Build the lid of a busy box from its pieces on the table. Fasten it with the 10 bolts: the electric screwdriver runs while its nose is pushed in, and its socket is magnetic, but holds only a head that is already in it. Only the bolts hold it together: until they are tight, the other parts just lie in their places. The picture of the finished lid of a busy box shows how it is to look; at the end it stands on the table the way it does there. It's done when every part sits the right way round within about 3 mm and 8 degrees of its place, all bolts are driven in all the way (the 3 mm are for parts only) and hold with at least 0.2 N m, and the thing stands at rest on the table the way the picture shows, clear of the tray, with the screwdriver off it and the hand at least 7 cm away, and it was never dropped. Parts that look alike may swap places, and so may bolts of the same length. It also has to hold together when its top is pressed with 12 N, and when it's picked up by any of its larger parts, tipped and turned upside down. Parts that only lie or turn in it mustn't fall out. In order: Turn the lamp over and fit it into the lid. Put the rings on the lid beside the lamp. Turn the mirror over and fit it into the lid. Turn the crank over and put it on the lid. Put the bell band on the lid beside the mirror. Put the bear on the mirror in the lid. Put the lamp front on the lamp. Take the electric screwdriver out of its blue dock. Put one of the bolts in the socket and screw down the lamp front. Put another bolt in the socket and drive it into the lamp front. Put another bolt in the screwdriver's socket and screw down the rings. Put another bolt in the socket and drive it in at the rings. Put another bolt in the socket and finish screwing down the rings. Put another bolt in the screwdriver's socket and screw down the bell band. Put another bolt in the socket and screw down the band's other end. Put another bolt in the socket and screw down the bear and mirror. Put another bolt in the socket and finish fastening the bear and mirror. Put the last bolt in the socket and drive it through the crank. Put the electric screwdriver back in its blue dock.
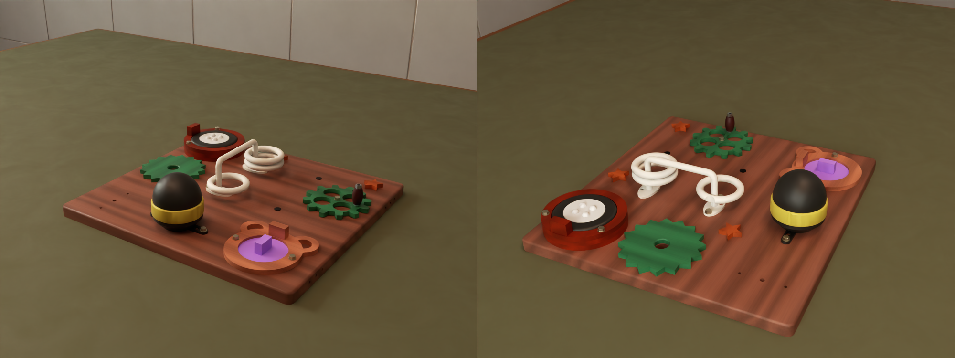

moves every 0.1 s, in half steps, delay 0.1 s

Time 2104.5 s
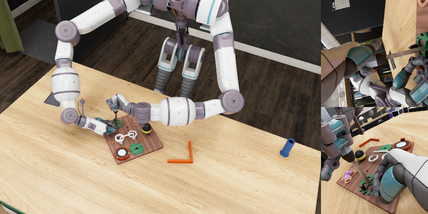C547 R454845536561558554567500425000t525551632i528565635m509554584e390750613 L442811537407535493511511401000t584382598i531458582m507456570e604785531

hold
hold
L502506498
hold
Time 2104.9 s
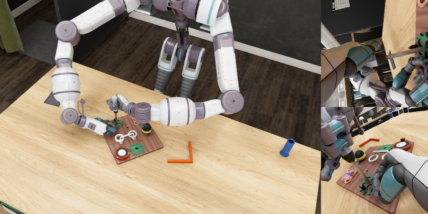C547 R454845536561558554567500425000t525551632i528565635m509554584e390750613 L442811537407535493511511401000t584382598i531458582m507456570e604785531

hold
L500508500
hold
hold
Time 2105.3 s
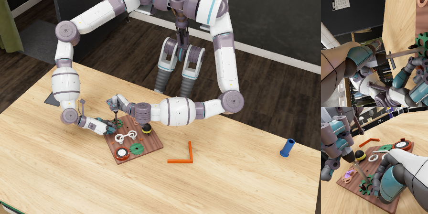C547 R454845536561558554567500425000t525551632i528565635m509554584e390750613 L442811537407535493511511401000t584382598i531458582m507456570e604785531

hold
L502508498
hold
L500508500
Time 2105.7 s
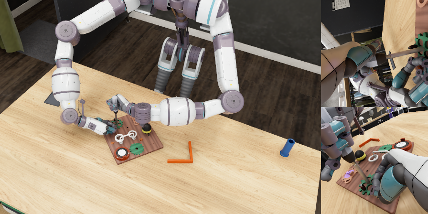C547 R454845536561558554567500425000t525551632i528565635m509554584e390750613 L442812537407535493511511401000t584382598i531458582m507456570e604785531

L500508500
hold
hold
hold
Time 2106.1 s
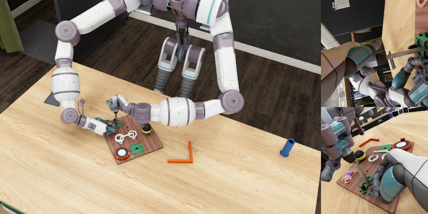C547 R454845536561558554567500425000t525551632i528565635m509554584e390750613 L442812537407535493511511401000t584382598i531458582m507456570e604785531

L502508500
hold
hold
hold
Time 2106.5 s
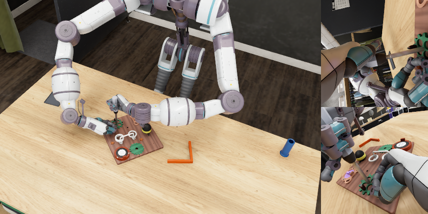C547 R454845536561558554567500425000t525551632i528565635m509554584e390750613 L442812537407535493511511401000t584382598i531458582m507456570e604785531

L502508500
hold
L500510498
hold
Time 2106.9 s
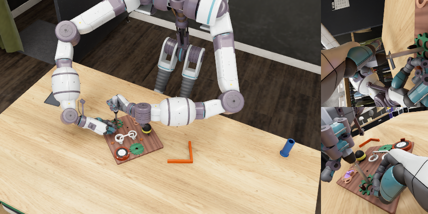C547 R454845536561558554567500425000t525551632i528565635m509554584e390750613 L442812537407535493511511401000t584382598i531458582m507456570e604785531

L500508500
hold
hold
hold
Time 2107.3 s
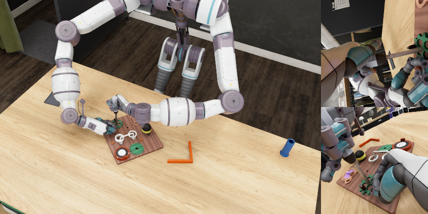C547 R454845536561558554567500425000t525551632i528565635m509554584e390750613 L442812537407535493511511401000t584382598i531458582m507456570e604785531

hold
hold
hold
hold
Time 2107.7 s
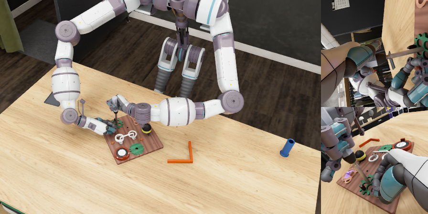C547 R454845536561558554567500425000t525551632i528565635m509554584e390750613 L442812537407535493511511401000t584382598i531458582m507456570e604785531

hold
hold
hold
hold
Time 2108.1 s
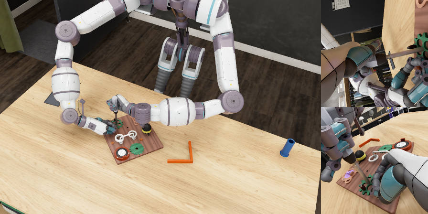C547 R454845536561558554567500425000t525551632i528565635m509554584e390750613 L442812537407535493511511401000t584382598i531458582m507456570e604785531

hold
hold
hold
hold
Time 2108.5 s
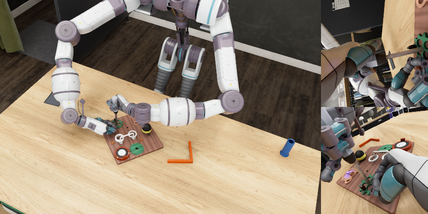C547 R454845536561558554567500425000t525551632i528565635m509554584e390750613 L442812537407535493511511401000t584382598i531458582m507456570e604785531

hold
hold
hold
hold
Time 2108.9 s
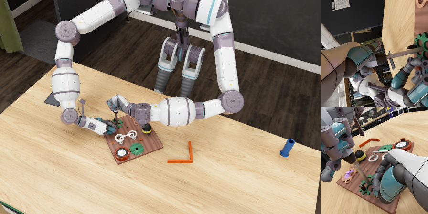C547 R454845536561558554567500426000t525551632i528565635m509554584e390750613 L442812537407535493511511401000t584382598i531458582m507456570e604785531

hold
hold
hold
hold
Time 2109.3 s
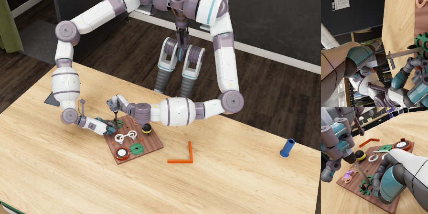C547 R454845536561558554567500426000t525551632i528565635m509554584e390750613 L442812537407535493511511401000t584382598i531458582m507456570e604785531

hold
hold
hold
hold
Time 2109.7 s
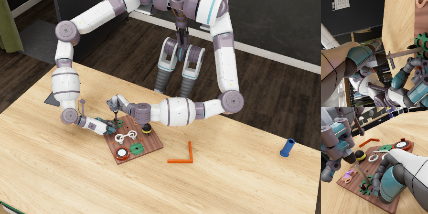C547 R454845536561558554567500426000t525551632i528565635m509554584e390750613 L442812537407535493511511401000t584382598i531458582m507456570e604785531

hold
L500504498
L500498498
L500494500
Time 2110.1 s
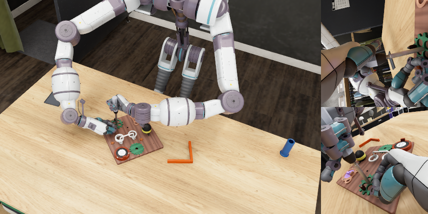C547 R454845536561558554567500426000t525551632i528565635m509554584e390750613 L442812537407535493511511401000t584382598i531458582m507456570e604785531

L500494500
L500492500
L500490498
L500490498
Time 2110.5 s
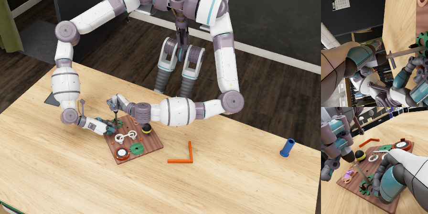C547 R454845536561558554567500426000t525551632i528565635m509554584e390750613 L442810537406534493511511401000t584382598i531458582m507456570e604785531

L502494500
hold
hold
hold
